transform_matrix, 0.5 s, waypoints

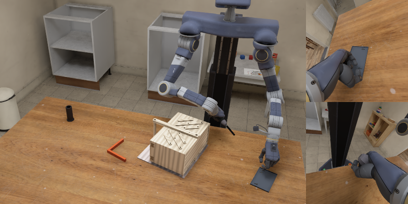R 210 -8 91, -21 -21 -95, -79 62 4, 0, tips 35 64 103, 20 38 67, 6 37 67, -9 33 63, -22 31 61. L 482 293 48, -4 -24 -97, -94 -33 12, 6, tips 18 -32 107, 18 -62 108, 6 -43 74, -10 -40 66, -22 -39 60. Base. Camera 1864 80 1230, -81 -23 -53, -28 96 2
right matrix: -0.581 -0.786 -0.211 0.210 -0.759 0.617 -0.210 -0.008 0.295 0.039 -0.955 0.091; gripper: 0.000; thumb: 0.035 0.064 0.103; index: 0.020 0.038 0.067; middle: 0.006 0.037 0.067; ring: -0.009 0.033 0.063; little: -0.022 0.031 0.061
left matrix: 0.347 -0.937 -0.039 0.482 -0.913 -0.328 -0.244 0.293 0.216 0.120 -0.969 0.048; gripper: 0.006; thumb: 0.018 -0.032 0.107; index: 0.018 -0.062 0.108; middle: 0.006 -0.043 0.074; ring: -0.010 -0.040 0.066; little: -0.022 -0.039 0.060
base: 0.000 0.000 0.000

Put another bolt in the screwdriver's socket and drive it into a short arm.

right matrix: -0.582 -0.786 -0.207 0.211 -0.760 0.616 -0.205 -0.008 0.289 0.038 -0.957 0.091; thumb: 0.034 0.064 0.102; index: 0.021 0.045 0.059; middle: 0.005 0.044 0.060; ring: -0.011 0.043 0.053; little: -0.021 0.039 0.047
left matrix: 0.224 -0.974 0.043 0.490 -0.955 -0.228 -0.189 0.297 0.194 0.001 -0.981 0.046; gripper: 0.005; index: 0.018 -0.061 0.108; middle: 0.006 -0.044 0.074; ring: -0.010 -0.040 0.065; little: -0.021 -0.039 0.059
